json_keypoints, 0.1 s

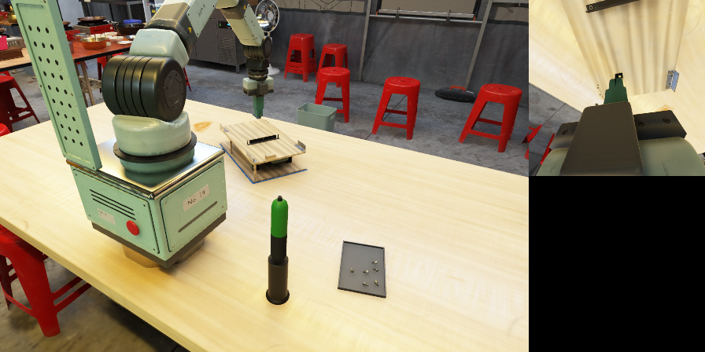R 563 95 125, -1 0 -100, -85 53 1, 0. Camera -430 -567 579, 72 46 -51, 54 -84 -1
{"arm": {"points": [564.1, 95.0, 245.3, 571.6, 89.6, 125.3, 554.6, 100.2, 125.4]}}

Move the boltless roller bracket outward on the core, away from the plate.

{"arm": {"points": [594.0, 106.8, 237.8, 602.3, 101.4, 117.8, 585.1, 112.2, 117.8]}}
